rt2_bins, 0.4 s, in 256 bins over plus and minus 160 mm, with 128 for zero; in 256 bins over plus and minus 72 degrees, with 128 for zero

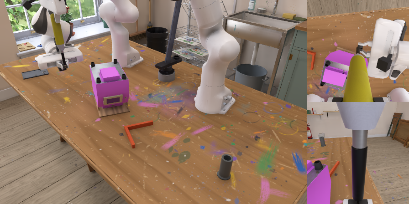R 578 -83 235, 21 97 -16, 98 -21 0, 2. L 584 -72 450, -2 0 -100, -9 -100 0, 34. Camera 1031 974 735, -58 -61 -54, -73 69 0

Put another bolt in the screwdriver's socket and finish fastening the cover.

0 128 128 128 128 128 128 243 128 128 128 128 128 167 255
